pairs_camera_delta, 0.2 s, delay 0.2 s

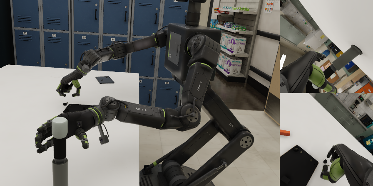R -341 21 1319, -7 95 32, -99 -4 -10, 15, tips 17 26 106, 17 68 108, 7 44 74, -10 40 66, -21 39 59. L -202 140 717, 3 36 -93, 100 -5 2, 96, tips 15 13 123, 21 -105 124, 4 -106 125, -13 -107 122, -28 -105 102. Base. Camera 507, 7 -95 -31

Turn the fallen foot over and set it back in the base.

R: position x=-23 y=+2 z=+22 rotation rx=-0.3 ry=-1.6 rz=-0.7 grip=+1 thumb thumb_x=+0 thumb_y=+1 thumb_z=+0 index index_x=-1 index_y=+0 index_z=+0 middle middle_x=+0 middle_y=+0 middle_z=-1 ring ring_x=+0 ring_y=+0 ring_z=+0 little little_x=+0 little_y=+0 little_z=+0 | L: position x=+0 y=+0 z=+0 rotation rx=-0.1 ry=+0.0 rz=-0.1 thumb thumb_x=+0 thumb_y=+0 thumb_z=+0 index index_x=+0 index_y=+0 index_z=+0 middle middle_x=+0 middle_y=+1 middle_z=+0 ring ring_x=+0 ring_y=+0 ring_z=+0 little little_x=+0 little_y=+0 little_z=+0 | base forward=+0 left=+0 turn_left=+0.0
